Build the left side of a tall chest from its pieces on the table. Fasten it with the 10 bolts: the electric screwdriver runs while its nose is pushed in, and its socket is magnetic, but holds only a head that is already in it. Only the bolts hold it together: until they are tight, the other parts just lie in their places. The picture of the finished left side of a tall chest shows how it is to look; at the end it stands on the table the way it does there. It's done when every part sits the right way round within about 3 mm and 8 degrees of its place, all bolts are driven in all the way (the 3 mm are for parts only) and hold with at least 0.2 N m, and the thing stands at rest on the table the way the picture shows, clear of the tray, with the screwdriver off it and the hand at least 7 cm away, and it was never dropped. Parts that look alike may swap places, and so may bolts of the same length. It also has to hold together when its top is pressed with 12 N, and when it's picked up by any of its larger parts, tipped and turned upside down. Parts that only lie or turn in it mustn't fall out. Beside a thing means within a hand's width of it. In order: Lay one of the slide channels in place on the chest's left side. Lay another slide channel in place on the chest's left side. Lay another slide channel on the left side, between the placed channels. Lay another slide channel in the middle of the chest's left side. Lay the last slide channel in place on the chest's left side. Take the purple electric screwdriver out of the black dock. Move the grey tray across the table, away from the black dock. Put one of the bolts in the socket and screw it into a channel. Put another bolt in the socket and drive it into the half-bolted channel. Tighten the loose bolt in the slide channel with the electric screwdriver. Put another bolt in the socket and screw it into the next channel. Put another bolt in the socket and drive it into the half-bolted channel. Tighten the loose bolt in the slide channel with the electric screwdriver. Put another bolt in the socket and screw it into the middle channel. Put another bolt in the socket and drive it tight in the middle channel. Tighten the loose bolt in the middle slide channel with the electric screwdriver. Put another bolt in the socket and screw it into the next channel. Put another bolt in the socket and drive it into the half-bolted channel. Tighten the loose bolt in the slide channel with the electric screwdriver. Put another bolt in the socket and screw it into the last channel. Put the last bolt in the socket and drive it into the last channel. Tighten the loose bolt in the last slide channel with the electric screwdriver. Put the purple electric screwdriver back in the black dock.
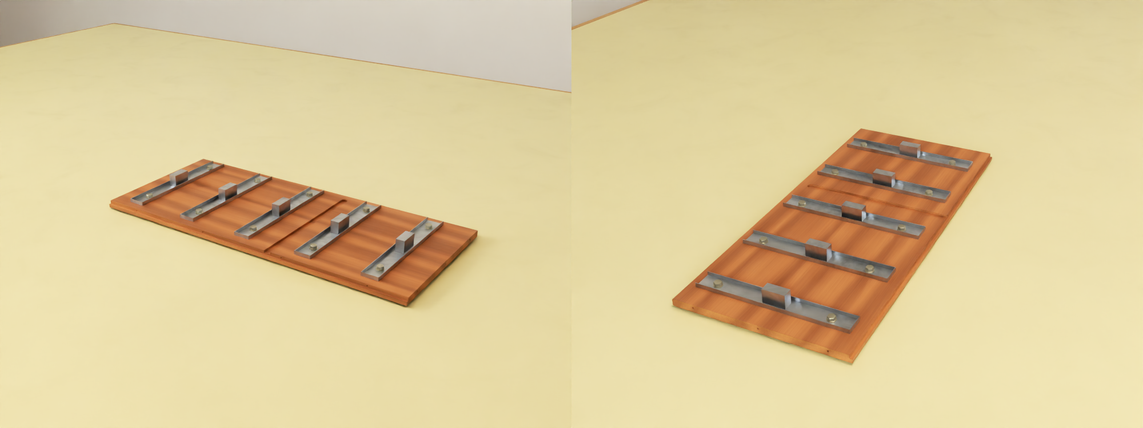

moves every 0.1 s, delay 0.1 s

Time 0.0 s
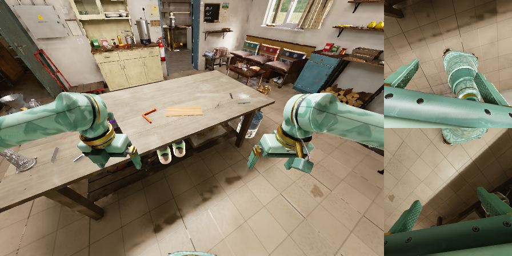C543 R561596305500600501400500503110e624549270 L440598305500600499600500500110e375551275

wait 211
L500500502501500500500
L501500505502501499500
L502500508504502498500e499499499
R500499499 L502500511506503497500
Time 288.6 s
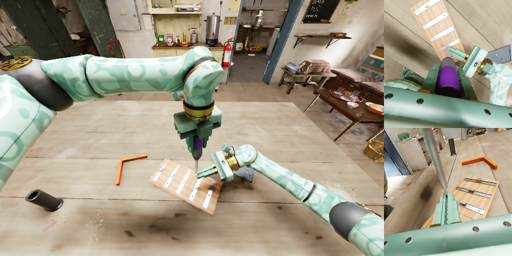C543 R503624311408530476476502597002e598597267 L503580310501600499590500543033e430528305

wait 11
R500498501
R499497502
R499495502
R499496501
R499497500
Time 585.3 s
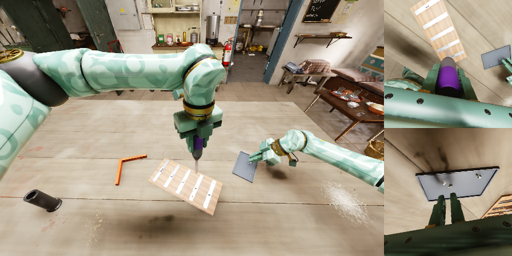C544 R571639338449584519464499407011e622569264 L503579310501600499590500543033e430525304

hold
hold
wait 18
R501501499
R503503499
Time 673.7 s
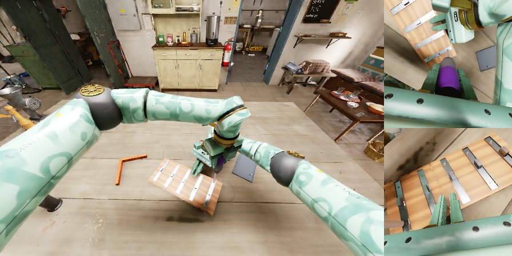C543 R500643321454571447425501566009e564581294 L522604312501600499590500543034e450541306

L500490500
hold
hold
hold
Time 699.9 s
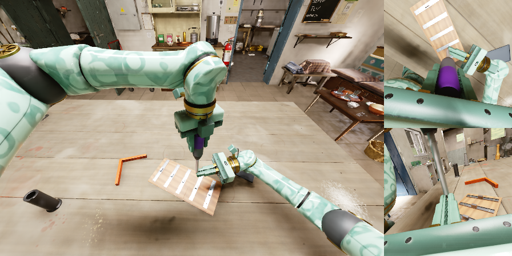C543 R503617310403502475475501597003e594601263 L503579310501600499590500543034e430523304

R499502499
R499503499
R499503498
hold
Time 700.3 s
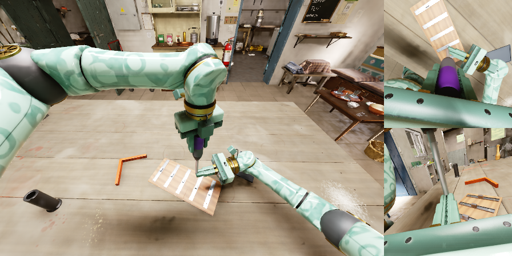C544 R503619310403501475475501597001e593602263 L503579309500600499590500543034e431524304

R500501499
hold
hold
hold
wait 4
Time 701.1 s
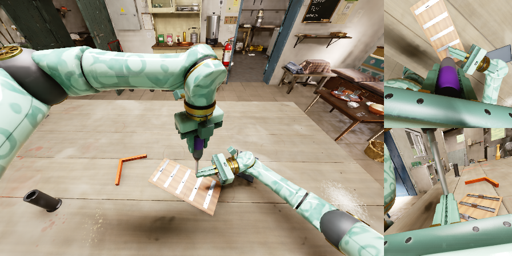C543 R503619310403501475475501597001e593602263 L503580309500600499590500543034e431524304

L500497499
hold
hold
hold
hold
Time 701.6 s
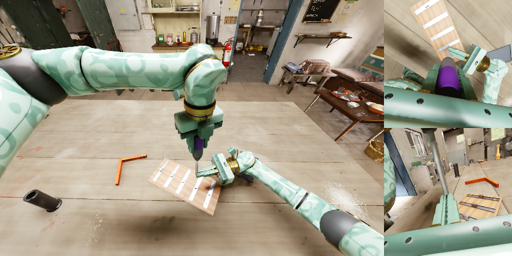C543 R503619310403501475475501597001e593602263 L503579309500600499590500543034e430524304

hold
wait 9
L500498500
hold
hold
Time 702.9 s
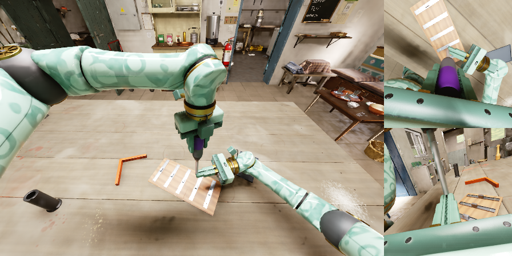C543 R503619310403501475475501597002e593602263 L503579309500600499590500543034e430524304

hold
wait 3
R500500499500500500514
R500501499500500500508
L500498499
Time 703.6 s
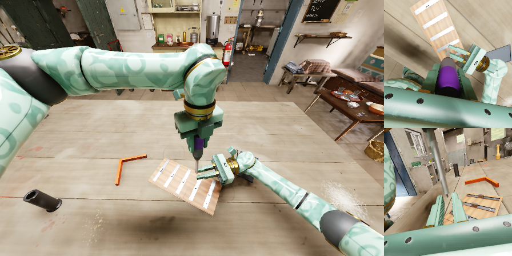C543 R503619310403501475475501597014e593602263 L503579310501600499590500543034e430524304

hold
hold
R502499500 L500498499
R505499502 L501496498
R508502503502499496500 L503499493
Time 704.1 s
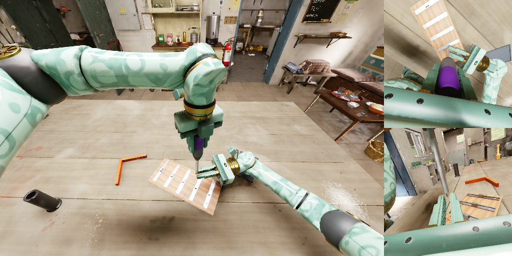C543 R504619310403501475475501597010e593602263 L503579309501600499590500543034e431523304

R508506503504497491500 L507505487
R500512502508495484500 L511516481
R490517501511492476500 L514526476
R483521500513488471500 L514531473
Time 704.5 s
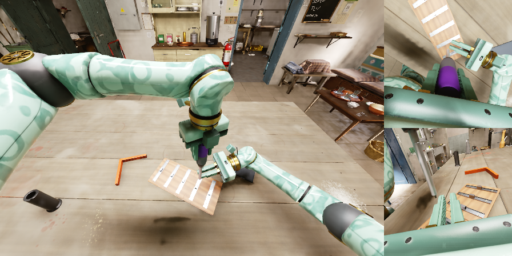C543 R504623311406520471470498595010e595598267 L507584304501600499590500543034e433525304

R481522499514486469500 L513532473
R483523498512486470500 L511530476
R487524499510487474500 L509525482
R492522500507490482500 L505518489
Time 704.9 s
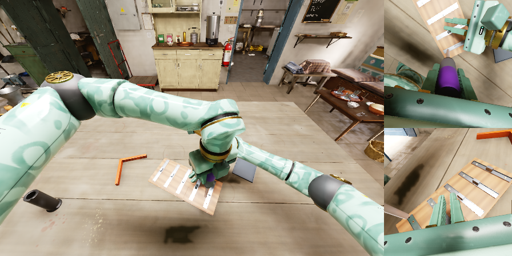C543 R497633311431562462450498587010e589589281 L512597293500600499590500543034e440534306

R497518500504495491500 L502511496
R500514500501498496500 L500505498
R500511499
R500509499
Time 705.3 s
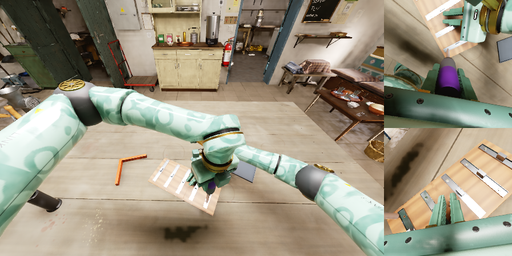C543 R495640311443572460444501583010e581586287 L513602291501600499590500543034e442538306

R500507500 L500498500
R499505500
hold
R499506500
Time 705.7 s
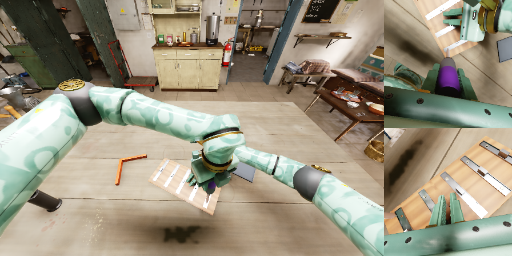C543 R495642311442571460444501583010e580587287 L513602292501600499590500543034e442538306

hold
hold
hold
hold
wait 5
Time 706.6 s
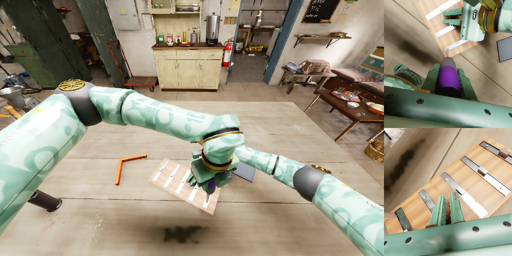C543 R495642311442571460444501583010e580587287 L513602292501600499590500543034e442538306

hold
hold
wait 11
L500501500
L500503500
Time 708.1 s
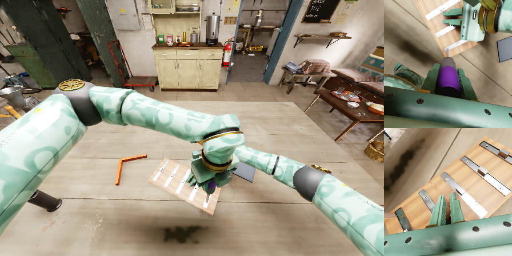C543 R495642311442571460444501583010e580587287 L513602292501600499590500543034e442538306

L500504500
L500504501
L500503501
L499502500
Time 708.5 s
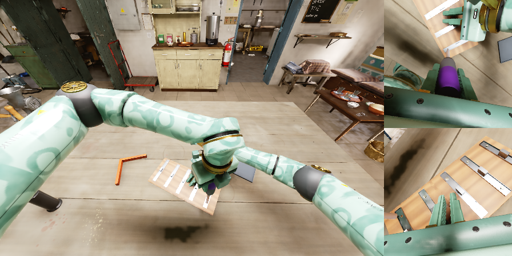C543 R495642311442571460444501583010e580587287 L513604292501600499590500543034e442539306

L499502500
L499502501
L499502501
L499502500
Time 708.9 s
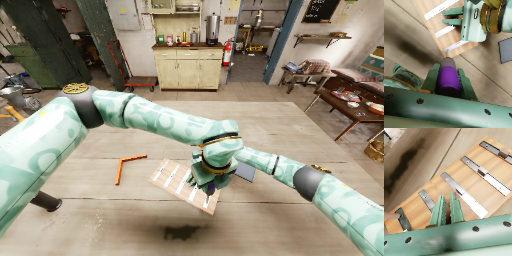C543 R495642311442571460444501583010e580587287 L513605292501600499590500543034e442540307

hold
hold
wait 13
L500500500
L500501500
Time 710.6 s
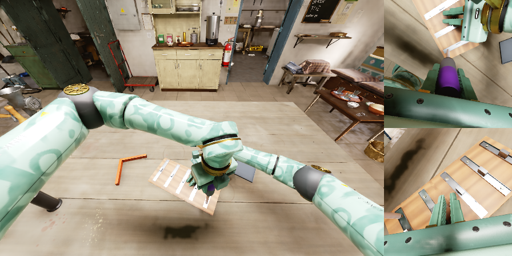C543 R495642311442571460444501583010e580587287 L513606292501600499590500543034e442540307

L500502500
hold
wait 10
L499499501
L499498500
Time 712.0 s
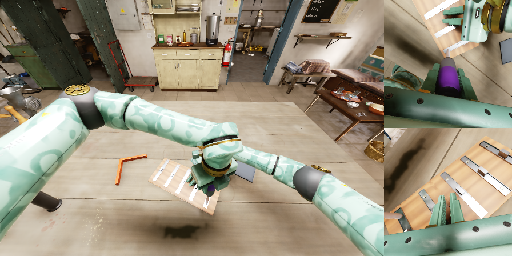C543 R495642311442571460444501583010e580587287 L513606292500600499590500543034e442541307

hold
L500499500
L500500501
L500501501
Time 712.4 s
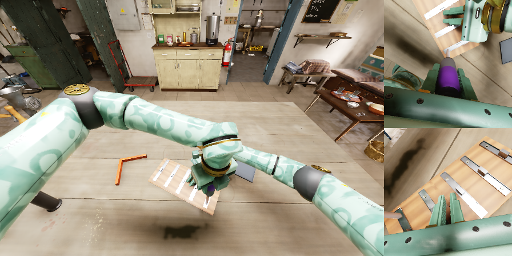C543 R495642311442571460444501583010e580587287 L513606291501600499590500543034e442541307

hold
L499501500
hold
hold
hold
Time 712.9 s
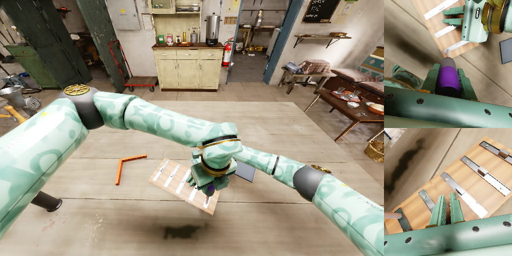C543 R495642311442571460444501583010e580587287 L513606292501600499590500543034e442541307

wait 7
L500500501
L500499501
L500498501e500503500
L500498500
hold
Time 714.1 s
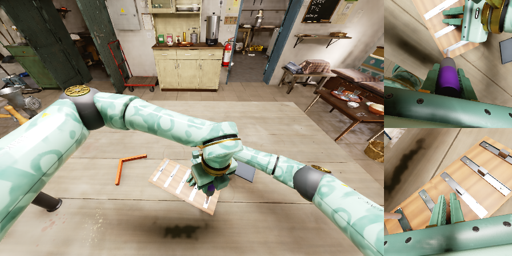C543 R495642311442571460444501583010e580587287 L513606292501600499590500543034e442541307

L499501500
hold
hold
hold
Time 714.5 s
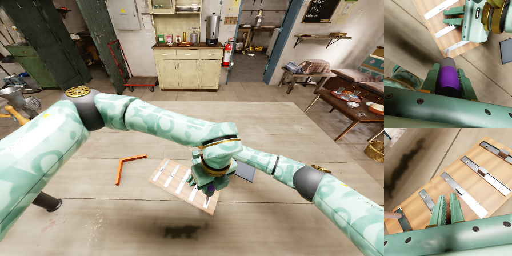C543 R495642311442571460444501583010e580587287 L513606292501600499590500543034e442542307

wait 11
L500499501
hold
L499499501
hold
L499501500
L500501500
hold
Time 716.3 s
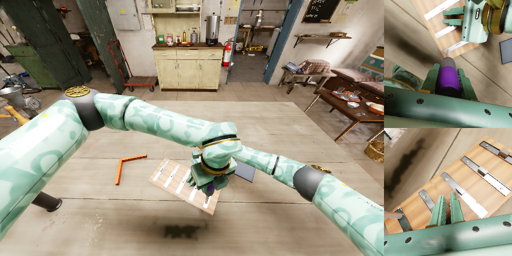C543 R495642311442571460444501583010e580587287 L513607292501600499590500543034e442542307

hold
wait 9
L499503501
L499507501
L499507501
